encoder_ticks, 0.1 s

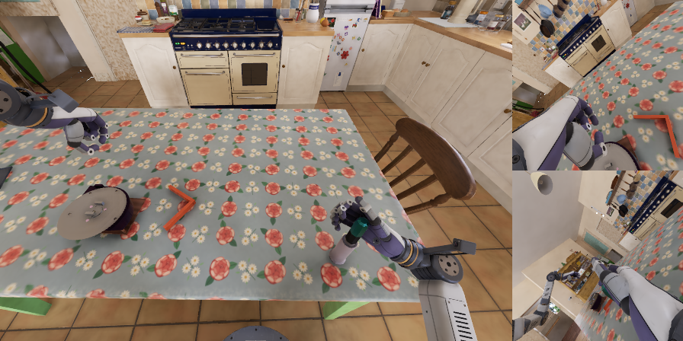R joints -22 17 22 119 123 -76 9, 327 -189 964, -25 96 15, 96 23 15, 0, tips 65 96 80, 23 80 104, 5 83 111, -13 78 105, -32 68 91. L joints 52 76 -30 115 71 -82 31, 509 391 1050, 0 1 -100, -100 0 0, 4, tips 17 -33 106, 18 -61 108, 6 -43 74, -10 -40 66, -21 -39 59. Torso joints 659. Base. Camera 130 0 1371, 68 0 -73, 0 -100 0
1802,2237,2302,3401,3446,1186,2147,0,65,96,80,23,80,104,5,83,111,-13,78,105,-32,68,91,2636,2918,1703,3354,2859,1113,2405,4,17,-33,106,18,-61,108,6,-43,74,-10,-40,66,-21,-39,59,659,0,0,2048

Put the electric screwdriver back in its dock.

1803,2237,2300,3400,3446,1187,2147,0,65,96,80,23,80,105,5,84,112,-13,78,106,-31,68,91,2635,2919,1704,3354,2860,1114,2404,4,17,-34,106,18,-60,107,6,-43,74,-10,-41,65,-21,-39,58,659,0,0,2048
